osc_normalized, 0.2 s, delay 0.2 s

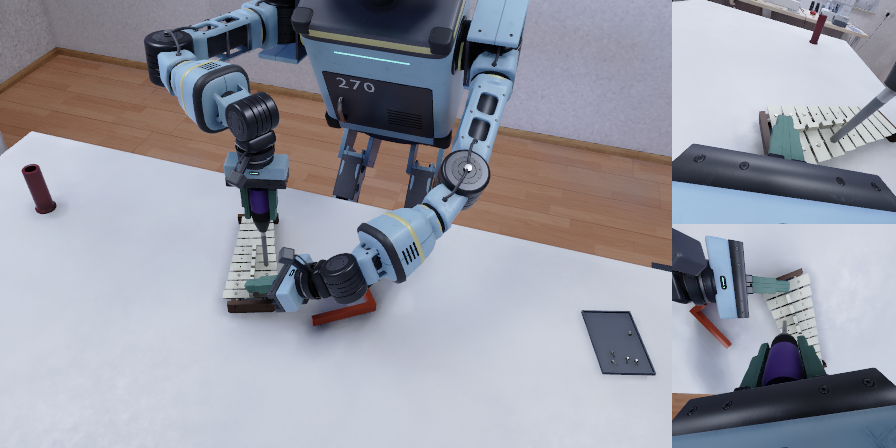R 558 -98 181, 5 1 -100, 26 -96 0, 38. L 636 -91 55, 0 -91 -41, -100 -1 0, 0. Base. Camera 1372 341 965, -70 -25 -67, -33 94 0

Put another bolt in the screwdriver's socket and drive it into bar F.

[0.001, 0.001, -0.006, 0.000, 0.000, 0.000, 0.97, 0.000, 0.000, 0.000, 0.000, 0.000, 0.000, 1.00, 0.000, 0.000, 0.000]
